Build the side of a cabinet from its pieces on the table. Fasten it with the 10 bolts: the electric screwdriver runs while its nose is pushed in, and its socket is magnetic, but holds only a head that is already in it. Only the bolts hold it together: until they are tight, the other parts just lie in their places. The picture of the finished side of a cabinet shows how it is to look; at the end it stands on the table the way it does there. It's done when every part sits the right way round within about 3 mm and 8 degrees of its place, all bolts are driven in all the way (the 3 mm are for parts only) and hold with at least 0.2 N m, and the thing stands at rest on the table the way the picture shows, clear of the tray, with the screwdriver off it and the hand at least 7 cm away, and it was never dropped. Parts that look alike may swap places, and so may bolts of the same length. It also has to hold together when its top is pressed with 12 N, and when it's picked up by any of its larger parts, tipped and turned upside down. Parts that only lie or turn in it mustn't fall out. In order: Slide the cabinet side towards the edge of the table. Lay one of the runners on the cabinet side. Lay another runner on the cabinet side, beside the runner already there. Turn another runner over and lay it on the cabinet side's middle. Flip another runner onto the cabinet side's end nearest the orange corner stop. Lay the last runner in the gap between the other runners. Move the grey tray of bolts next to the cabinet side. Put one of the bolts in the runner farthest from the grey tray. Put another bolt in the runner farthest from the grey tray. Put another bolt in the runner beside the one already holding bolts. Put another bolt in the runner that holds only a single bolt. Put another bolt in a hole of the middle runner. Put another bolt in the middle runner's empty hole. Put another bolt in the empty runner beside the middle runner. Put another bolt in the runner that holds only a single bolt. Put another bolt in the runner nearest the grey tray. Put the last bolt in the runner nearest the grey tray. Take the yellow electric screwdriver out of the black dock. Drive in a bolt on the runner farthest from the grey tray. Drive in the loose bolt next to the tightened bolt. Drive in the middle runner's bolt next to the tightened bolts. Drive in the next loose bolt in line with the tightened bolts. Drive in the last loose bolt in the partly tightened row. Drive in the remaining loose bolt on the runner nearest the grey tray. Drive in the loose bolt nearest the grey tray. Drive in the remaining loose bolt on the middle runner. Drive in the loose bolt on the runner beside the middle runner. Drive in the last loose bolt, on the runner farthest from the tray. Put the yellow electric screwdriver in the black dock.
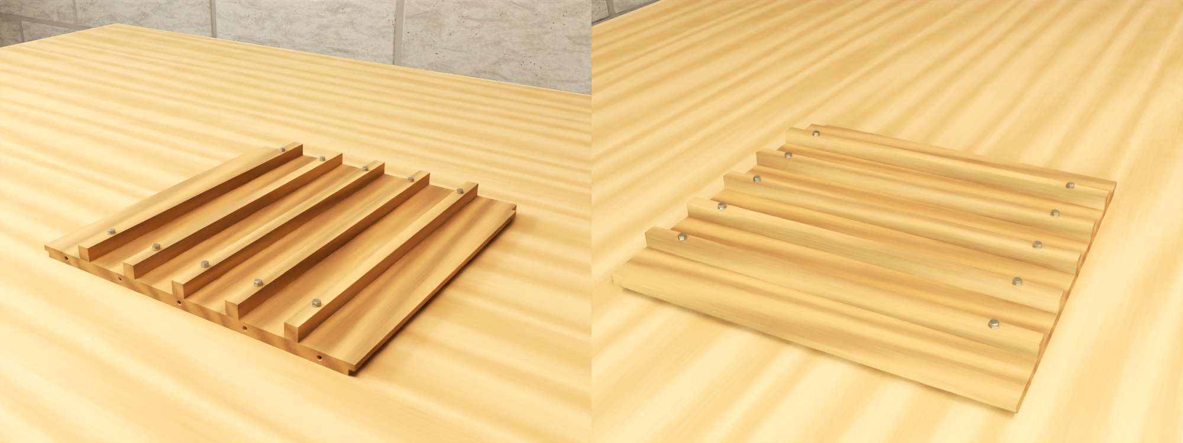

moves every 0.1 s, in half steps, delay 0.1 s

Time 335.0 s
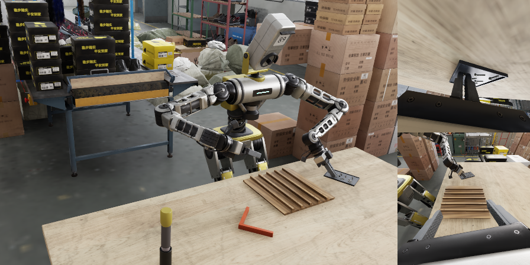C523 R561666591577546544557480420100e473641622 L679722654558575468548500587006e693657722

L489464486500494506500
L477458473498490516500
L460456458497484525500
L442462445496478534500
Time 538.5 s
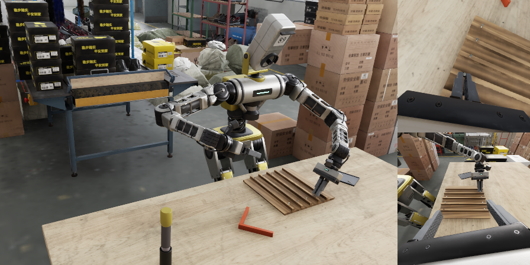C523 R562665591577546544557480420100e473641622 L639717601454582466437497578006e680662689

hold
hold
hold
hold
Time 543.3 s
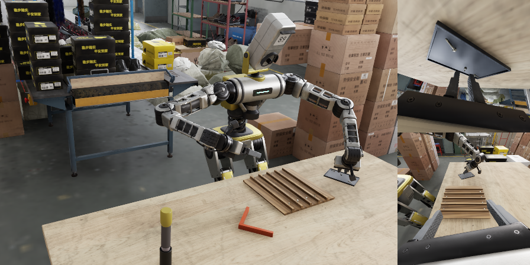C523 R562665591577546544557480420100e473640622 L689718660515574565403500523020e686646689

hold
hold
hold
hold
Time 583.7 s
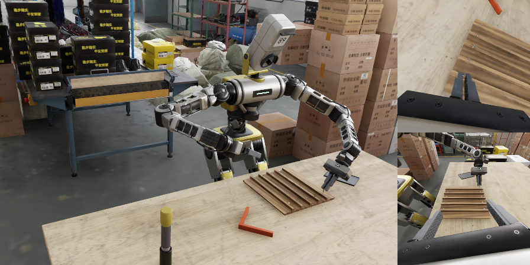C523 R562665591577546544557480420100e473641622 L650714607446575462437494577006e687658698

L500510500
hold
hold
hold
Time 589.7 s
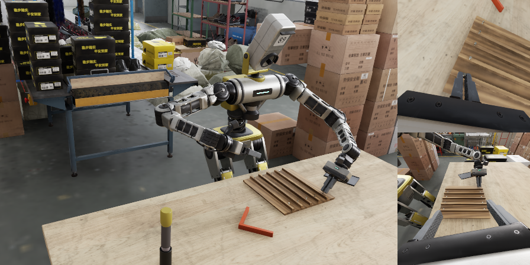C523 R562665591577546544557480420100e473641622 L650717606446575462437494577006e683665699

hold
hold
hold
hold
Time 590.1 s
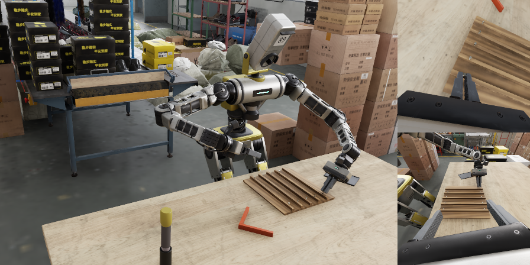C523 R562665591577546544557480420100e473641622 L650717606446575462437494577006e683665699

hold
hold
hold
hold
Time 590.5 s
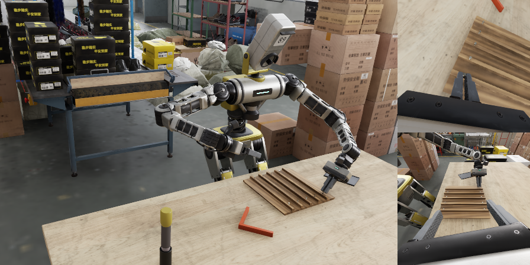C523 R562665591577546544557480420100e473641622 L650717606446575462437494577006e683665699

hold
hold
hold
hold
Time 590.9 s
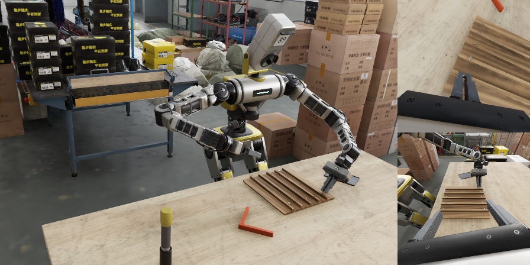C523 R562665591577546544557480420100e473641622 L650717606446575462437494577006e683665699

hold
hold
hold
hold
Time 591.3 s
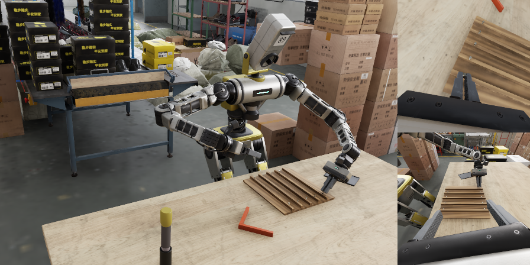C523 R562665591577546544557480420100e473641622 L650717606446575462437494577006e683665699

hold
hold
hold
hold
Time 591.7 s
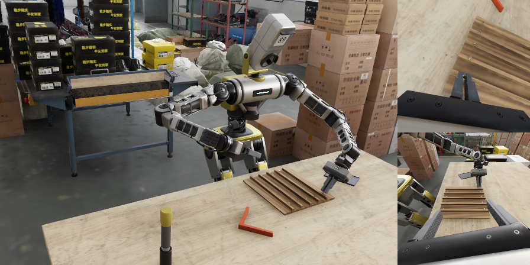C523 R562665591577546544557480420100e473641622 L650717606446575462437494577006e683665699

hold
hold
hold
hold
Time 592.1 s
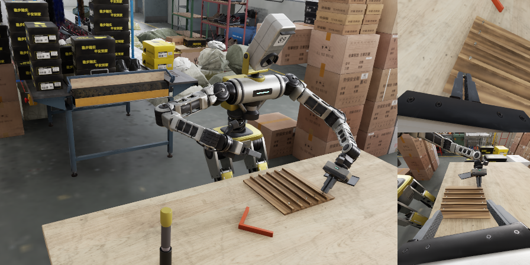C523 R562665591577546544557480420100e473641622 L650717606446575462437494577006e683665699

hold
hold
hold
hold
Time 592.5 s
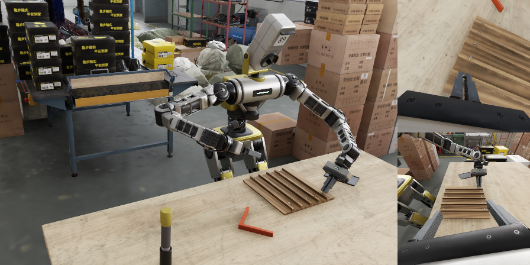C523 R562665591577546544557480420100e473641622 L650717606446575462437494577006e683665699

hold
hold
hold
hold
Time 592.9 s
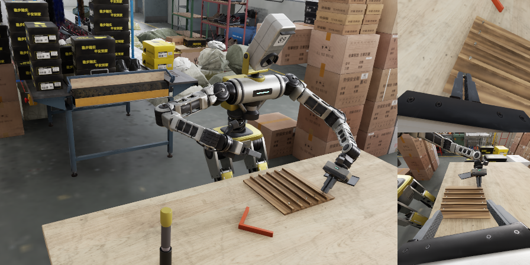C523 R562665591577546544557480420100e473641622 L650717606446575462437494577006e683665699

hold
hold
hold
hold
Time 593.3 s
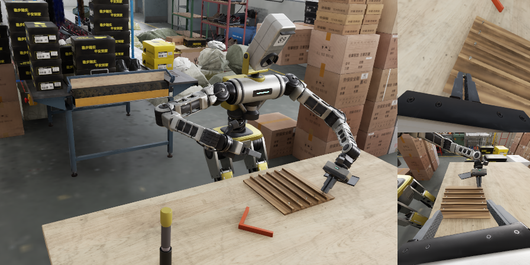C523 R562665591577546544557480420100e473641622 L650717606446575462437494577006e683665699

hold
hold
hold
hold
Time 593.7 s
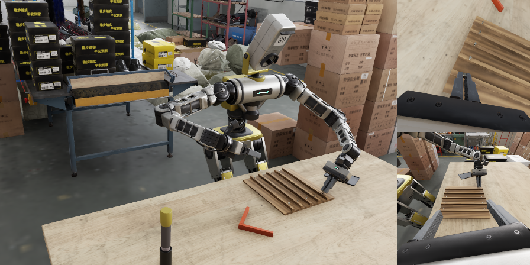C523 R562665591577546544557480420100e473641622 L650717606446575462437494577006e683665699

hold
hold
hold
hold
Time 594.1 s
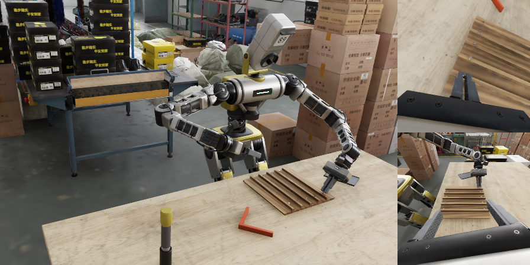C523 R562665591577546544557480420100e473641622 L650717606446575462437494577006e683665699

hold
hold
hold
hold
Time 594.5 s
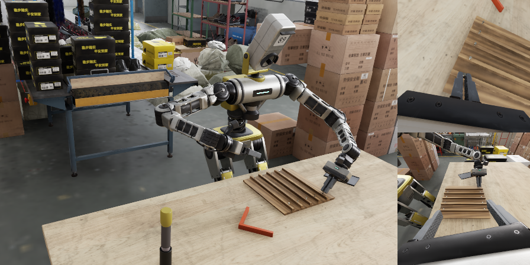C523 R562665591577546544557480420100e473641622 L650717606446575462437494577006e683665699

hold
hold
hold
hold
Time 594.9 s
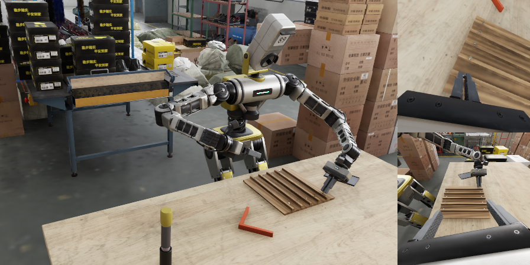C523 R562665591577546544557480420100e473641622 L650717606446575462437494577006e683665699

hold
hold
hold
hold
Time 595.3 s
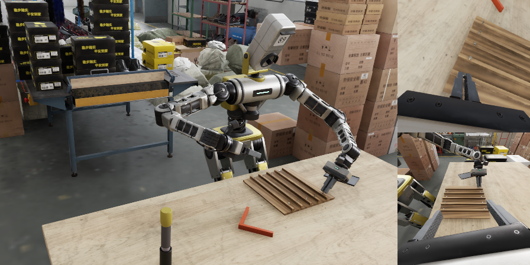C523 R562665591577546544557480420100e473641622 L650717606446575462437494577006e683665699

hold
hold
hold
hold
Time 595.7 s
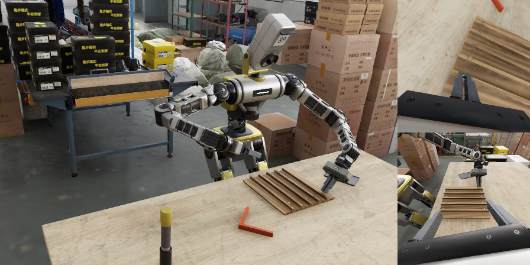C523 R562665591577546544557480420100e473641622 L650717606446575462437494577006e683665699

hold
hold
hold
hold
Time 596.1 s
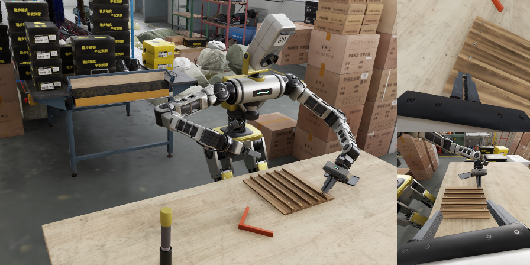C523 R562665591577546544557480420100e473641622 L650717606446575462437494577006e683665699

hold
hold
hold
hold
